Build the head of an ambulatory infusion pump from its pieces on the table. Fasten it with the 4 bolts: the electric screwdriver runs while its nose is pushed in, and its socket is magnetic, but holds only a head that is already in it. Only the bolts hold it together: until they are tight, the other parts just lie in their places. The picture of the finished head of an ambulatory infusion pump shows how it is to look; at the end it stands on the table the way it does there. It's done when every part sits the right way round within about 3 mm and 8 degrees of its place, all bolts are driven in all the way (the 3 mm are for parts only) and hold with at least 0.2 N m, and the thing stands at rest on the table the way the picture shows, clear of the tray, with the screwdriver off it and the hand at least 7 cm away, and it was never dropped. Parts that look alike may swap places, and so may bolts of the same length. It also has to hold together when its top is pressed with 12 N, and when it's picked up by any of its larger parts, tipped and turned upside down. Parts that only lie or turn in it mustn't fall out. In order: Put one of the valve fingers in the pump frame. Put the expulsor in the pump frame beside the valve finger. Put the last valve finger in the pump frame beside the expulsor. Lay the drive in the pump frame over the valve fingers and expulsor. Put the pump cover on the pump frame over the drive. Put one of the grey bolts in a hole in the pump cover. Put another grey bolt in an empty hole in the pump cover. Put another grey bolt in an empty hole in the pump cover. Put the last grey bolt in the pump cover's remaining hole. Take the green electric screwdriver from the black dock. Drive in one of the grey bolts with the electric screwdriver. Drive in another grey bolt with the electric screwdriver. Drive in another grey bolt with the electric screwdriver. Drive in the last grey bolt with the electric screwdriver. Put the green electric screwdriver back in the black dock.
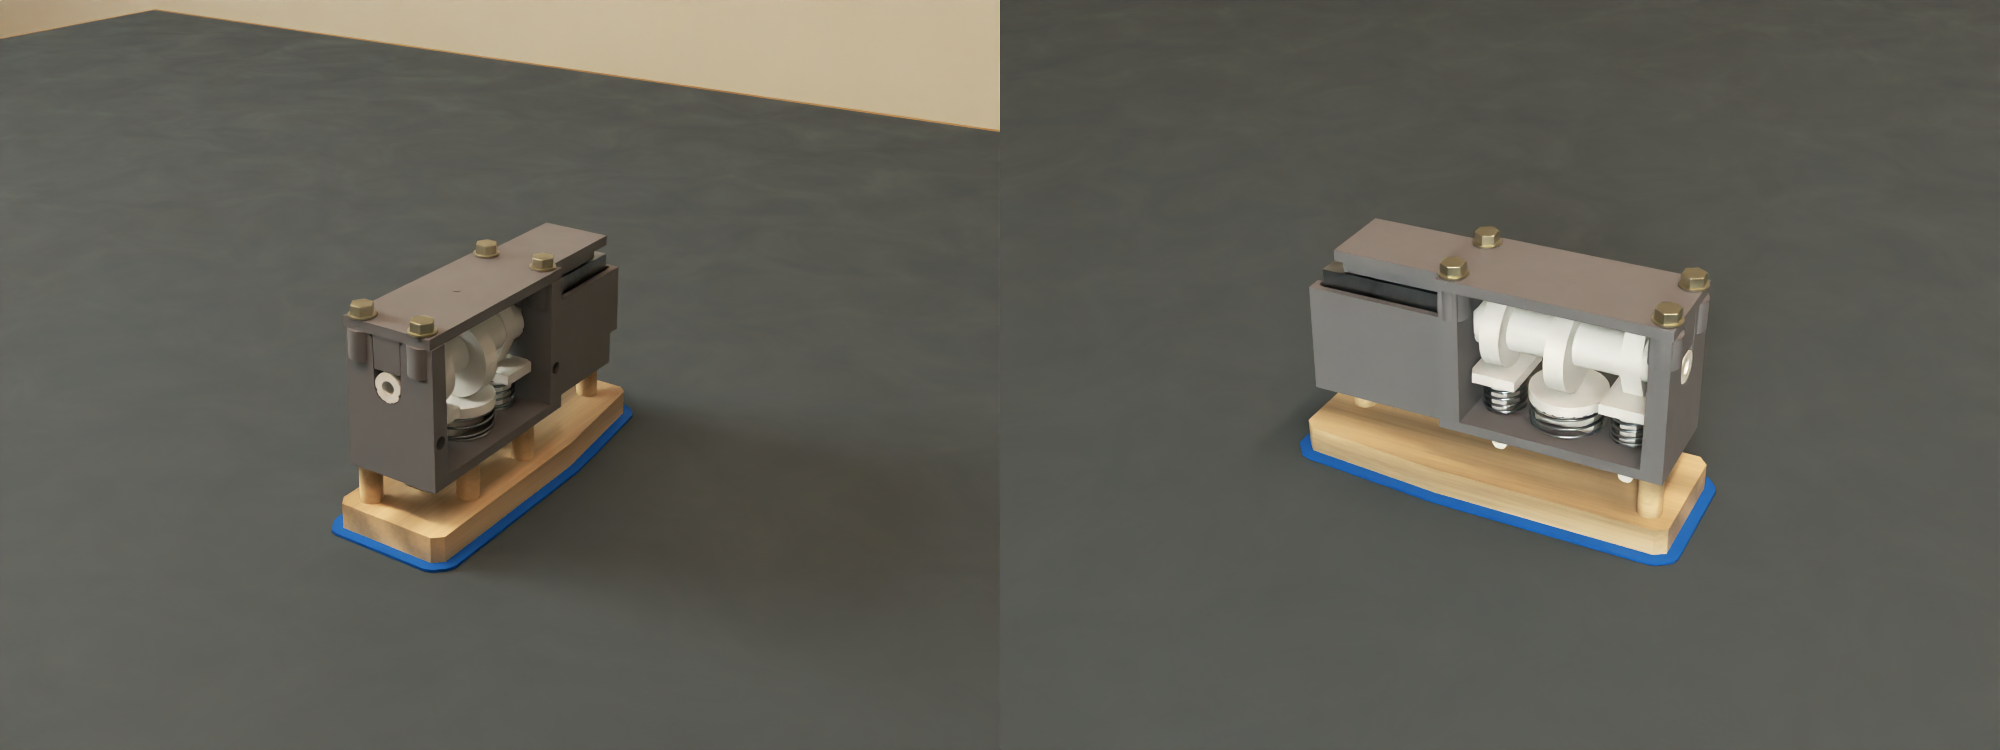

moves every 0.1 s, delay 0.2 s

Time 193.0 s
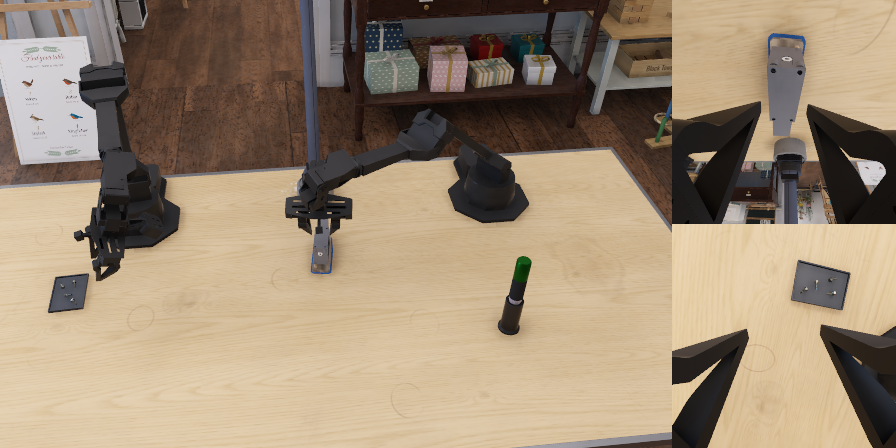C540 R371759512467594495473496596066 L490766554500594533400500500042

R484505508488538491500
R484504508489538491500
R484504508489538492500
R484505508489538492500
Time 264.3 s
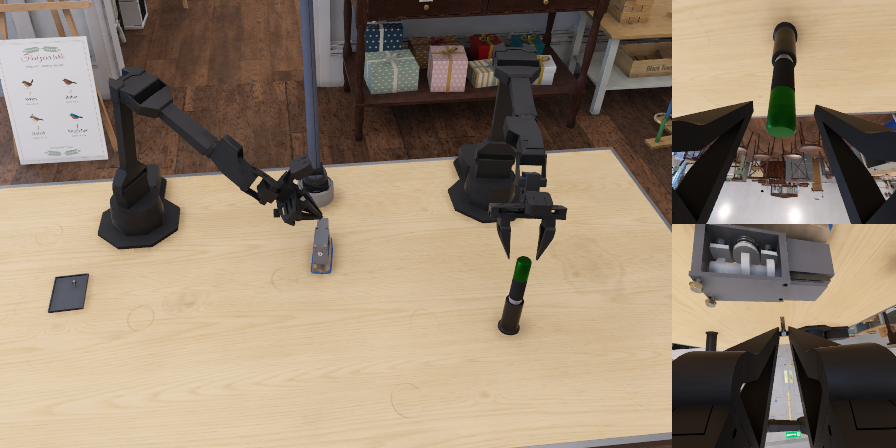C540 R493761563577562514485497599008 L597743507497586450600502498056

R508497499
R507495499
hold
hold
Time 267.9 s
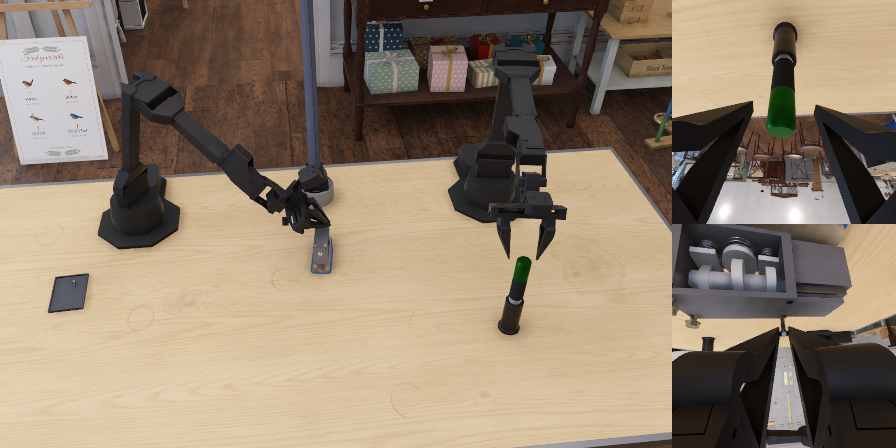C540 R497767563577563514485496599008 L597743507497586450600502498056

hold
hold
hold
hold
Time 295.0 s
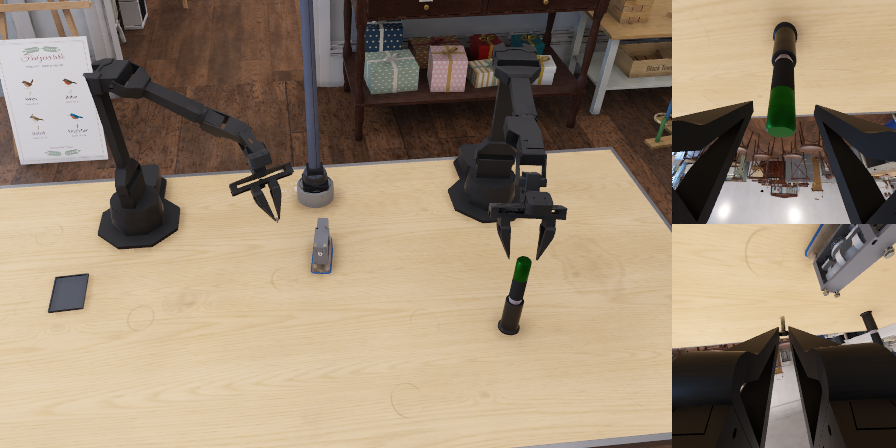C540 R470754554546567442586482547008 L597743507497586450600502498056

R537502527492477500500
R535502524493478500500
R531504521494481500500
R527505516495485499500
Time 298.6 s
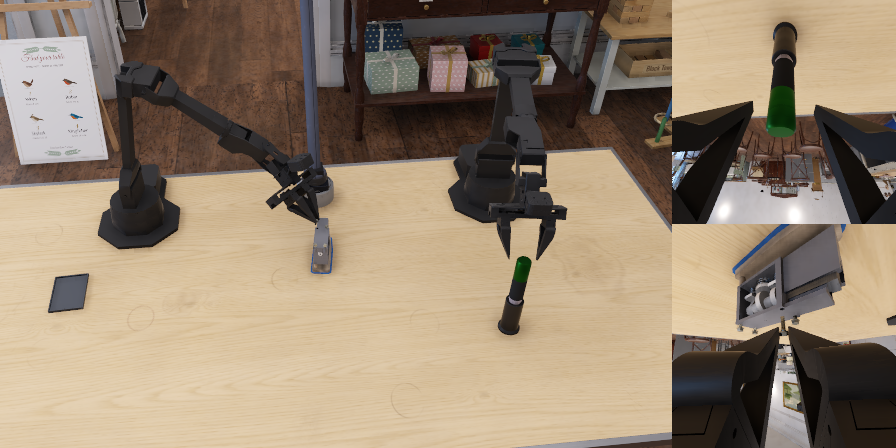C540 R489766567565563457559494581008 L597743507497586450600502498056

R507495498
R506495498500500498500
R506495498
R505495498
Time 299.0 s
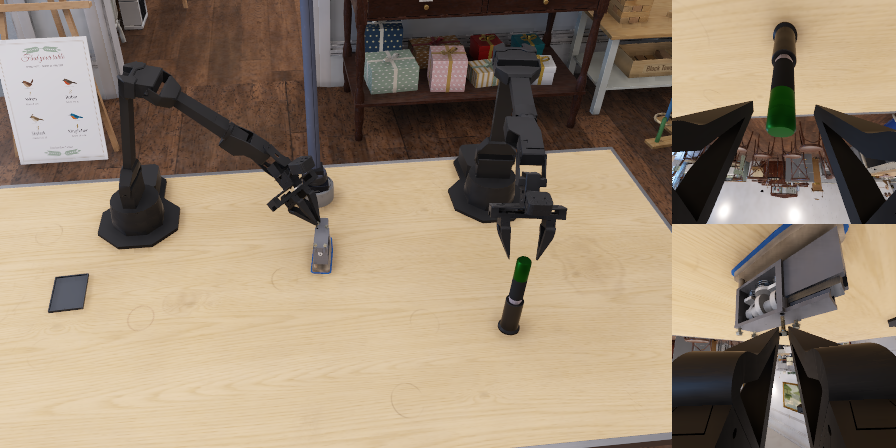C540 R490767566565563457559494581008 L597743507497586450600502498056

R505495498
R506494498500500498500
R505495499
R503497500500500499500
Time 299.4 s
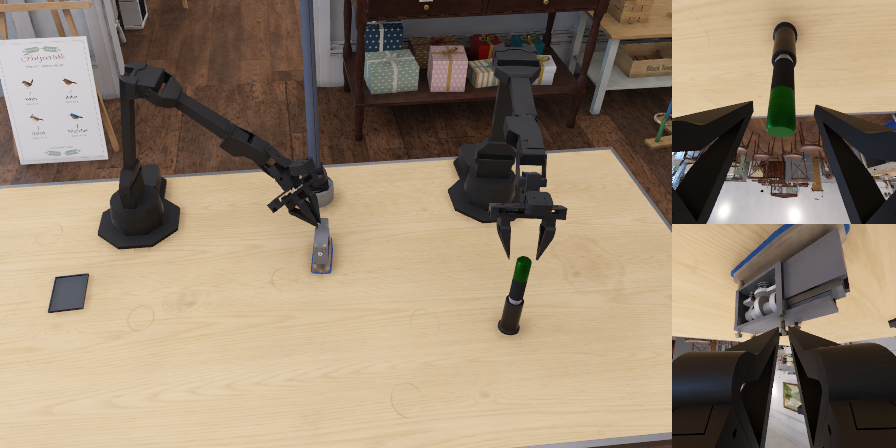C540 R490768566565563457559494580008 L597743507497586450600502498056

R501499502500499500500
hold
hold
hold
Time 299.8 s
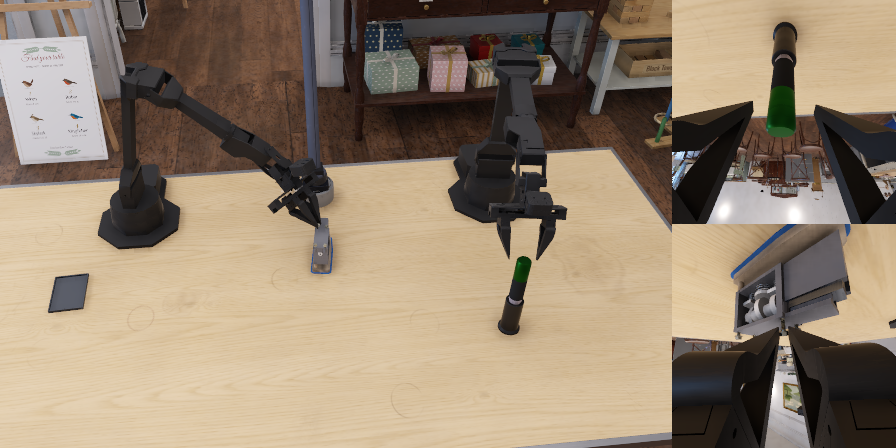C540 R490768566564564457559495581008 L597743507497586450600502498056

hold
hold
R500498501499500498500
R499498501498501496500
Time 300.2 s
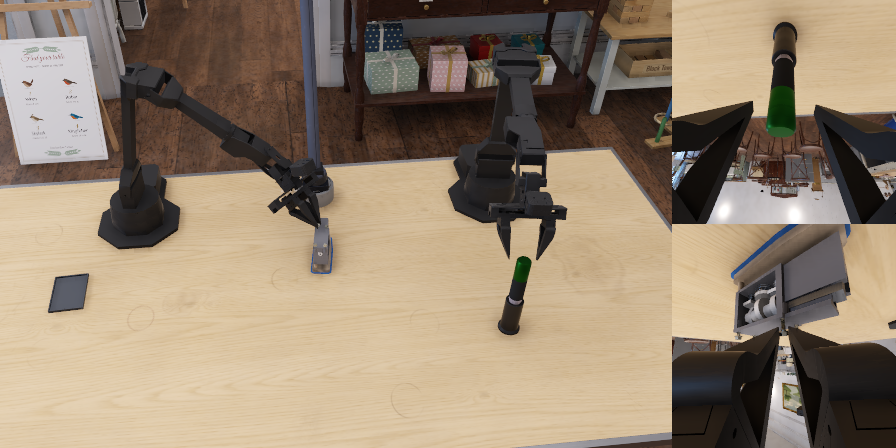C540 R490768566564564457559495581008 L597743507497586450600502498056

R498499501496501493500
R498499501493500492500
R498499501491499490500
R498499501490499490500
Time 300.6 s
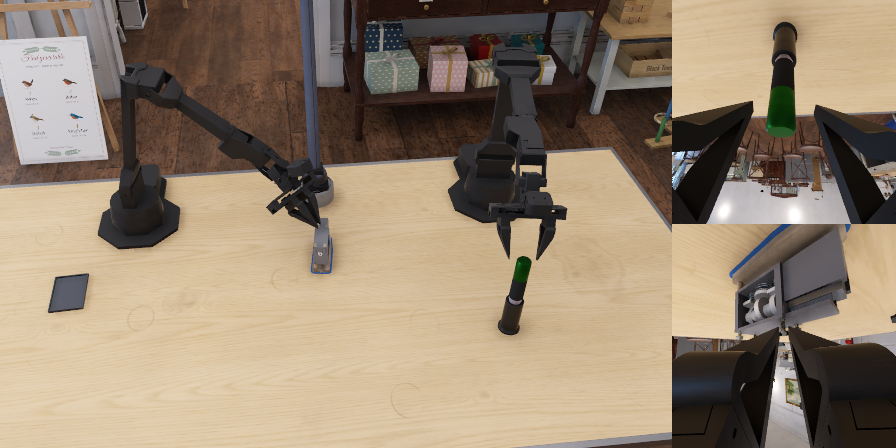C540 R490769566567559455561492579008 L597743507497586450600502498056

R498499500490499490500
R499499501490498491500
R499499500492499492500
R500500501493499493500
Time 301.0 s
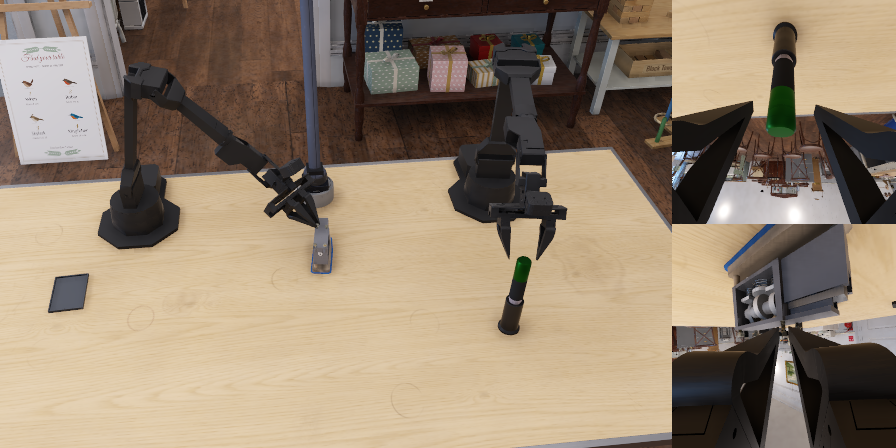C540 R489770566572547450560492579008 L597743507497586450600502498056

R500500501
R501500501
hold
hold
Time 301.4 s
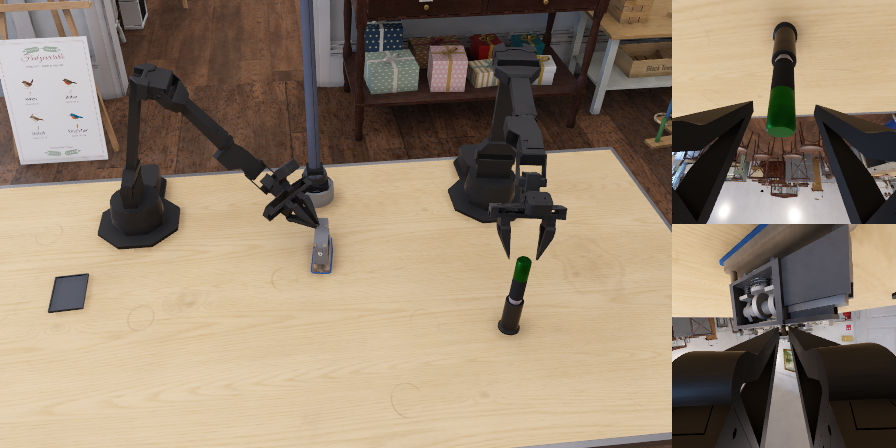C540 R488771566575541448560492580008 L597743507497586450600502498056

R500498501
hold
hold
hold
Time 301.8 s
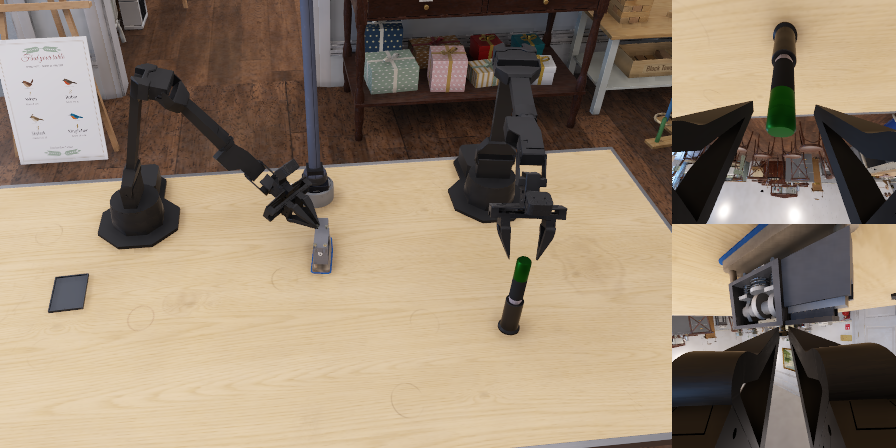C540 R488771566575540448559493580008 L597743507497586450600502498056

hold
hold
hold
hold
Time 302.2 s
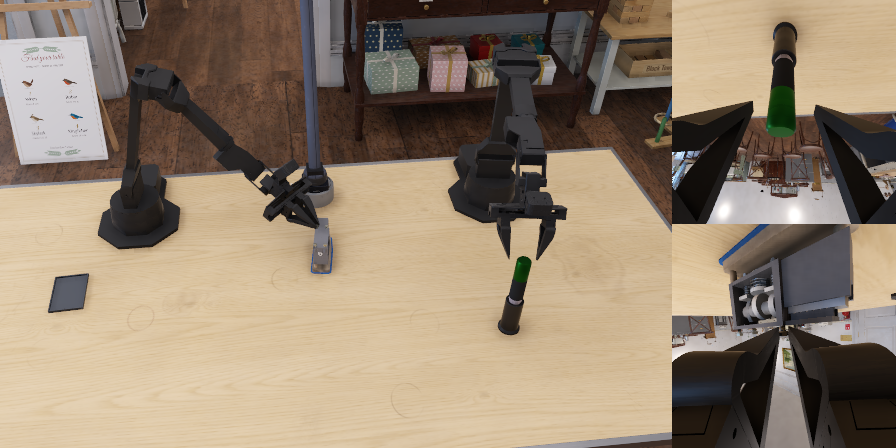C540 R488771566575540448559493580008 L597743507497586450600502498056

hold
hold
hold
R500498501500500499515
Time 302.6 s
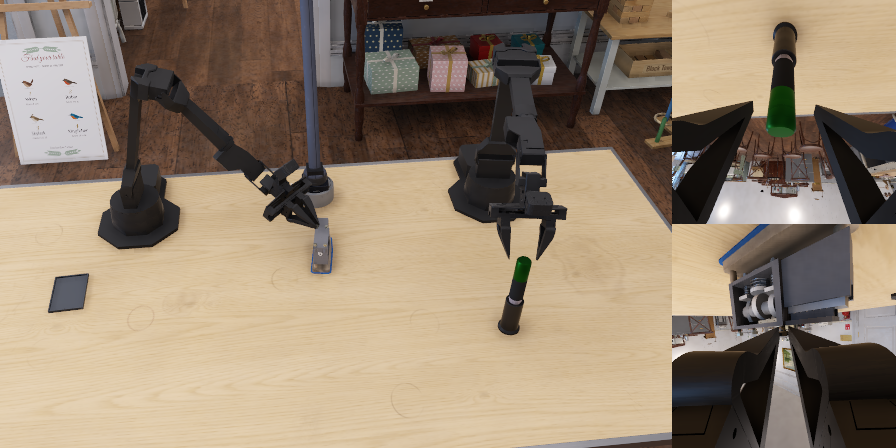C540 R488771566575540448559493580008 L597743507497586450600502498056

R500498501500500499507
hold
hold
hold
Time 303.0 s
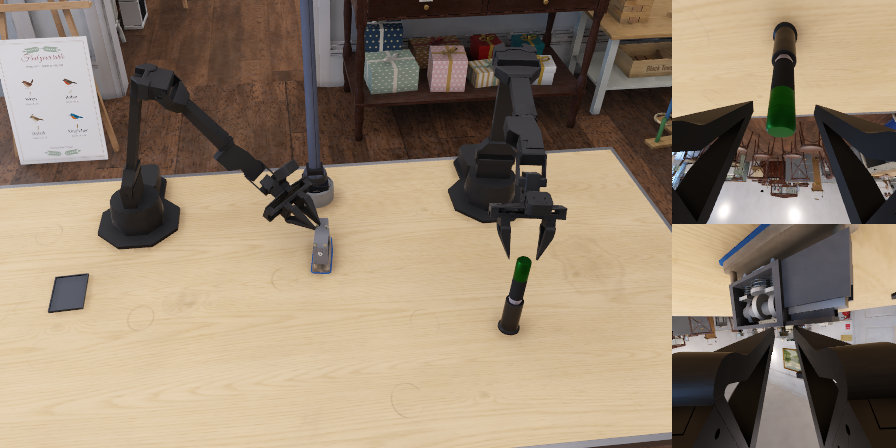C540 R488771566575540448560492580015 L597743507497586450600502498056

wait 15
R501497501499499499500
hold
hold
hold
hold
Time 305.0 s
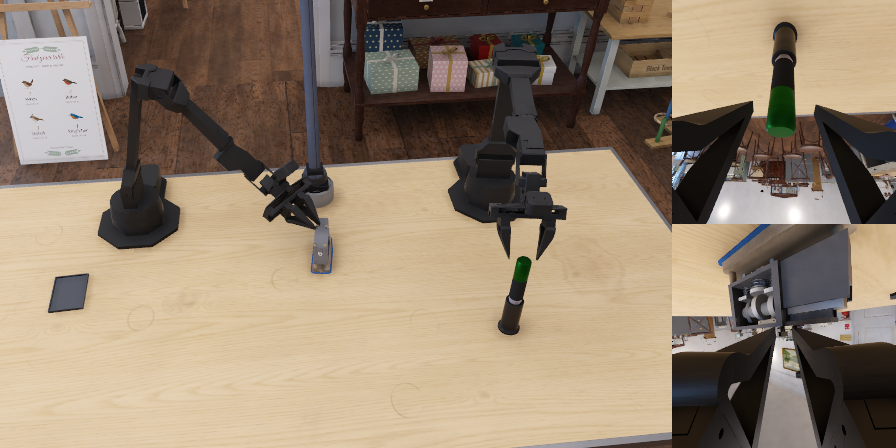C540 R488771566576540448559493580015 L597743507497586450600502498056

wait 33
R501494500 L500495498498500500494
R500488501500500498500 L499502497499501500500
R498483502500501497500 L498511496500501500500
R496478505 L497521493
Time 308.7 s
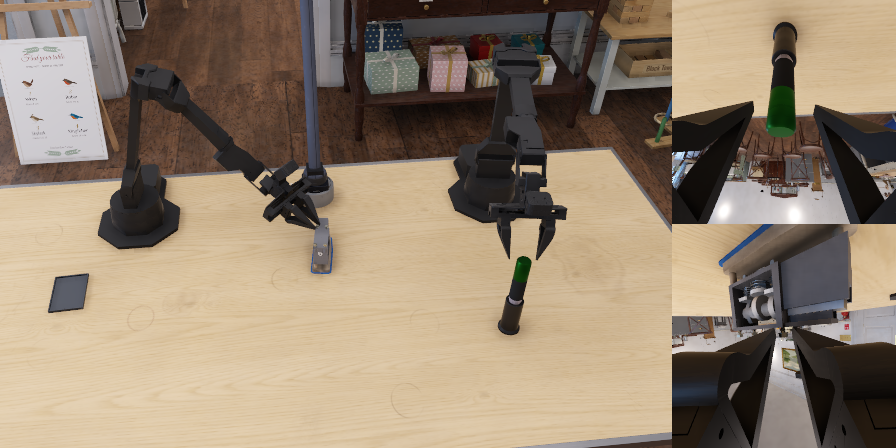C540 R488771566575540448559493580015 L597743507497586450600502498050

R494474508 L497525491
R491472510500499497500 L497523490
R490472510 L497520491
R491475509501499497500 L497517491
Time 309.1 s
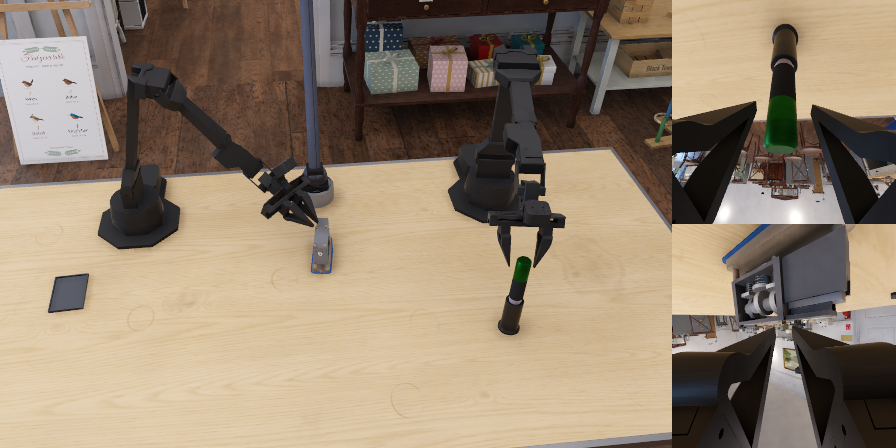C540 R487769567575540448560493580015 L597749505497587451600501497050

R493479507 L498514492
L498511493
L499507494
L499504495
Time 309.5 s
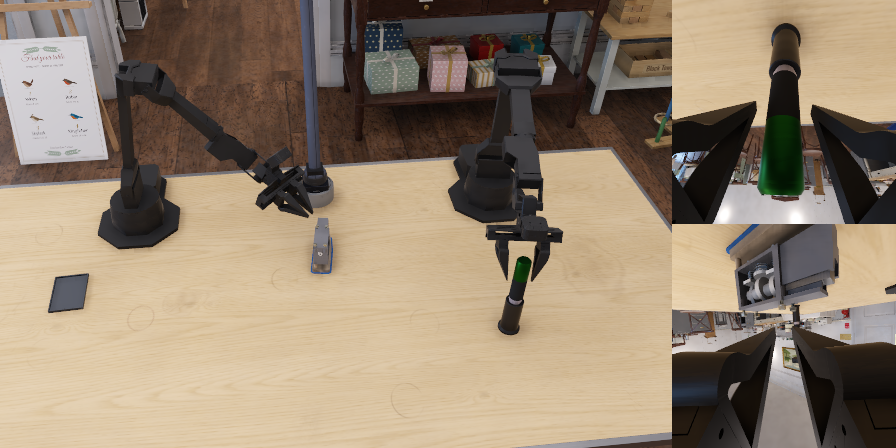C540 R484763570576540448559492580015 L597756503497587451600501497050

L499502496
hold
hold
hold
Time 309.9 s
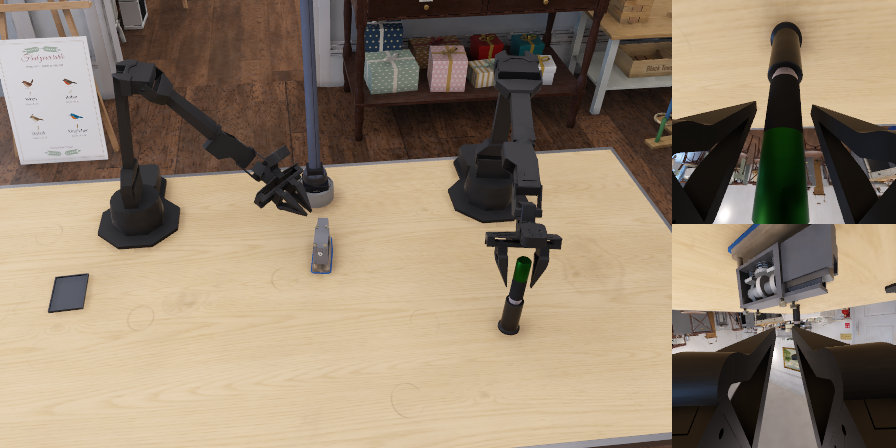C540 R483763570575540448559492580015 L597759501497587451600502497050

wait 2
L500497498499500500460
L500497498499500500460
L500497498499500500460
L500496498499500500465
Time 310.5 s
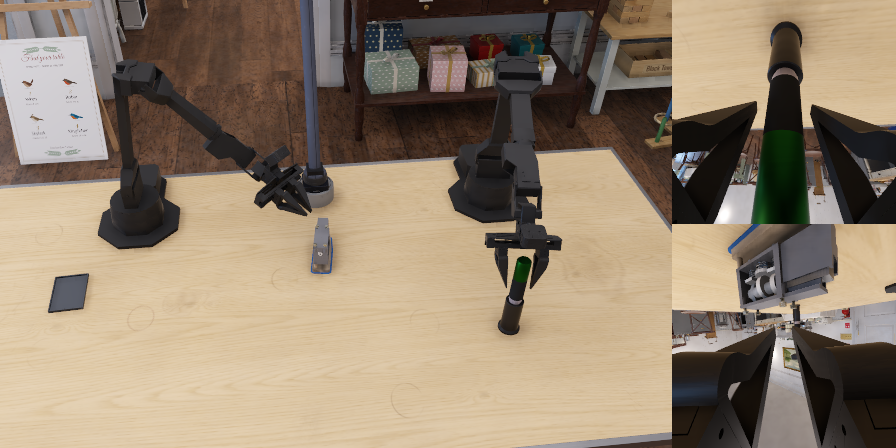C540 R483763570575540448559492580015 L597759501497587451600502497040

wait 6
R501489502
hold
hold
R501489502
hold
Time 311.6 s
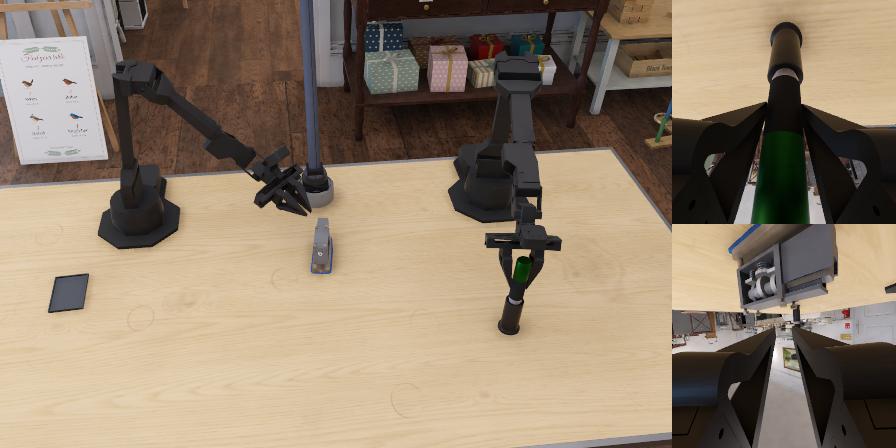C540 R483763570575541448559492580015 L597759501497587451600501497031

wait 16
R502488501500500497500
R503485501501502496500
R505484499502504496485
R505487498504508497500
R505491497507512498500
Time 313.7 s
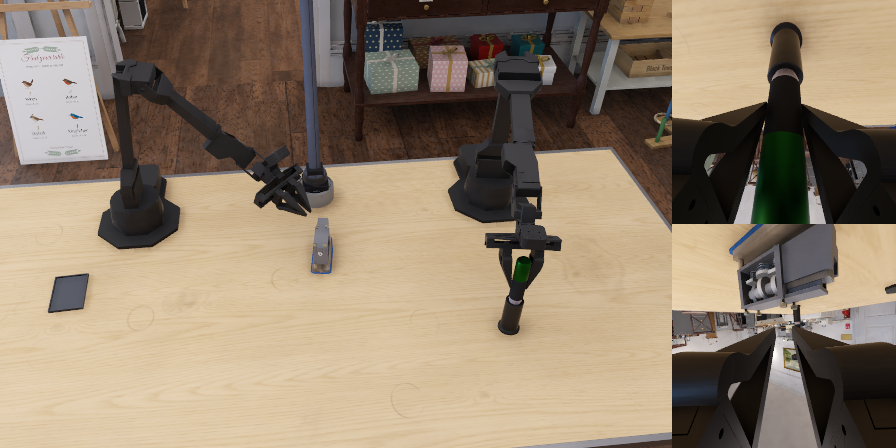C540 R483763570575541448560492579014 L597759501497587451600501497031

R503495497510516499500
R502498497512519500500
R501497497513521500500
R501496496514522499500
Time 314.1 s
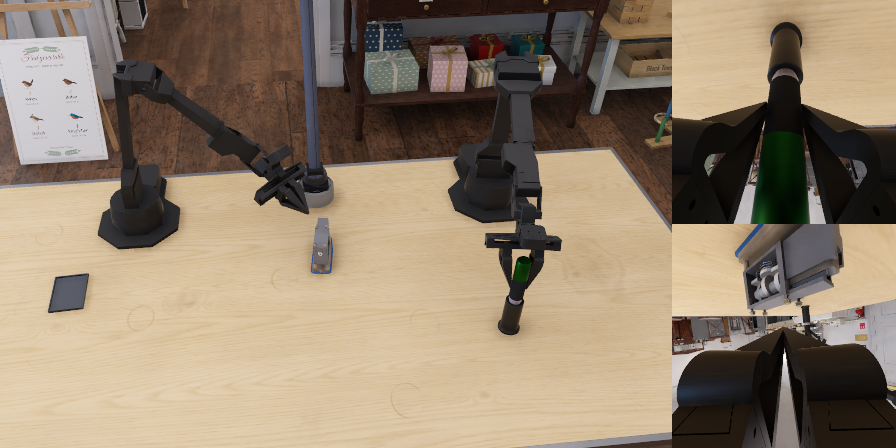C540 R483763568567545442570487570000 L597759501497587451600501497031

R500496496515522499500
R500496495515522499500
R500496495514522500500
R500496495514523500500
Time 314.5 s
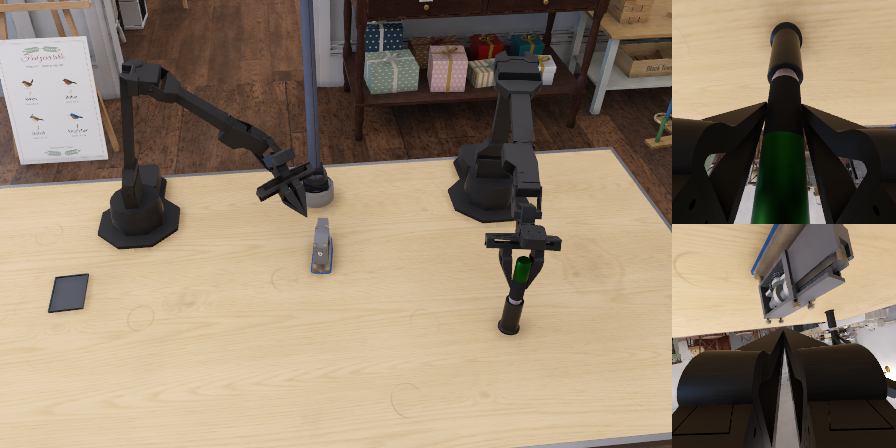C540 R483763567552556435584479549000 L597759501497587451600501497031

R499496495514523500500
R499496496515522499500
R500496496515522499500
R500496496515522499500
